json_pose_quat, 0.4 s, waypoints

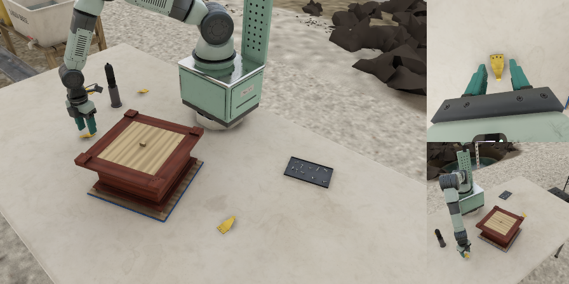R 437 -279 797, 0 0 -100, -27 96 0, 46. Camera 862 762 1583, -56 -52 -64, -68 73 0
{"arm": {"position": [0.437, -0.279, 0.797], "rotation": [0.000, 0.135, -0.991, -0.001], "gripper": 0.046}}

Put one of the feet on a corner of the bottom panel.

{"arm": {"position": [0.435, -0.280, 0.772], "rotation": [0.000, 0.086, -0.996, -0.001]}}
